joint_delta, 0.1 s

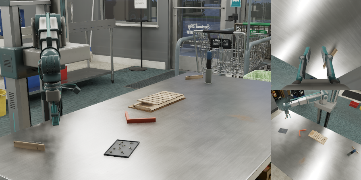R joints 41 81 118 117 2 -83 96, 570 -443 89, 0 3 -100, 68 -74 -2, 34. Torso joints 690. Base. Camera 1687 -1411 578, -58 78 -25, 80 59 -1

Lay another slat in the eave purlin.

R539501519519488510613500
